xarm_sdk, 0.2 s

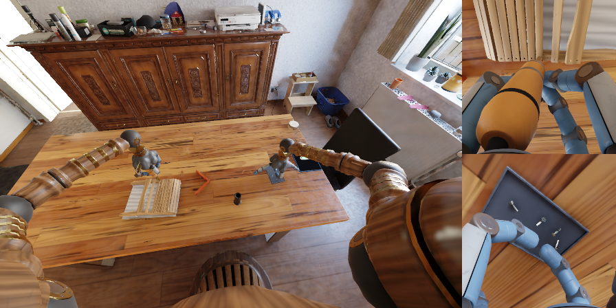R 642 -398 35, 0 0 -100, -100 4 0, 9, tips 0 -15 163, 146 0 158, 0 14 163, -146 0 158. L 678 364 169, 1 0 -100, -64 77 0, 6, tips 0 18 175, 9 -10 171, -6 -8 173, -8 6 172. Base. Camera 111 -12 989, 61 -9 -79, -14 -99 0
right.set_servo_cartesian([642.4, -398.4, 34.6, -179.8, 0.0, -92.3])
right.set_gripper_position(39)
right.move_thumb(0.0, -14.5, 162.7)
right.move_index(146.0, -0.1, 157.7)
right.move_middle(0.5, 14.1, 162.6)
right.move_ring(-145.9, -0.1, 157.7)
left.set_servo_cartesian([677.9, 364.2, 169.0, -179.8, 0.2, -140.3])
left.set_gripper_position(27)
left.move_thumb(0.0, 18.0, 175.3)
left.move_index(9.4, -10.4, 171.2)
left.move_middle(-5.8, -7.7, 172.6)
left.move_ring(-7.6, 6.2, 172.0)
base.move(0.0, 0.0, 0.0)

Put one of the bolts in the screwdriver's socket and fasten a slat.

right.set_servo_cartesian([642.8, -398.2, 34.4, -179.8, 0.0, -92.4])
right.set_gripper_position(40)
right.move_thumb(0.0, -14.6, 162.8)
right.move_index(146.0, -0.1, 157.8)
right.move_middle(0.4, 14.4, 162.8)
right.move_ring(-145.9, -0.2, 157.9)
left.set_servo_cartesian([676.9, 365.1, 164.8, -180.1, 0.1, -140.4])
left.set_gripper_position(0)
left.move_thumb(0.0, 9.1, 170.2)
left.move_index(0.6, -0.4, 166.3)
left.move_middle(-0.1, 2.8, 166.0)
left.move_ring(1.8, 0.4, 166.4)
base.move(0.0, -0.1, 0.0)
